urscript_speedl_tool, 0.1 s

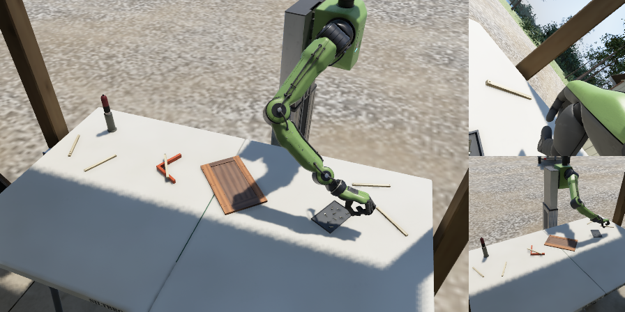R 468 1124 965, 29 89 -35, 91 -37 -18, 2, tips 18 34 106, 18 60 108, 6 44 74, -10 40 66. Base. Camera 1197, -1 65 76, 100 1 0

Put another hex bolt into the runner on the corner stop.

speedl(in_tool([-0.006, -0.107, 0.005, 0.34, 0.32, 0.49]), a=5)
rq_move(249)
set_thumb([0.000, 0.000, 0.000])
set_index([0.000, 0.000, 0.000])
set_middle([0.000, 0.000, 0.000])
set_ring([0.000, 0.000, 0.000])
set_base([0.000, 0.000, 0.00])
